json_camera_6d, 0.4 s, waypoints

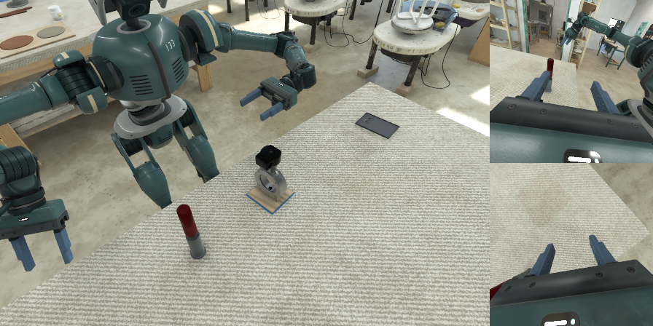R -406 201 622, 14 95 29, -98 17 -10, 66. L 26 -155 856, -77 54 -33, -62 -55 56, 80. Base. Camera 836, -5 -68 -73
{"right": {"position": [-0.406, 0.201, 0.622], "rotation": [0.143, 0.273, -0.951, -0.980, 0.175, -0.097], "gripper": 0.066}, "left": {"position": [0.026, -0.155, 0.856], "rotation": [-0.123, -0.639, -0.759, -0.624, -0.545, 0.560], "gripper": 0.080}, "base": [0.000, 0.000, 0.000]}

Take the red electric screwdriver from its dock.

{"right": {"position": [-0.406, 0.201, 0.622], "rotation": [0.143, 0.273, -0.951, -0.980, 0.175, -0.097], "gripper": 0.066}, "left": {"position": [0.026, -0.155, 0.856], "rotation": [-0.126, -0.640, -0.758, -0.624, -0.543, 0.562], "gripper": 0.080}, "base": [0.001, 0.064, -0.002]}
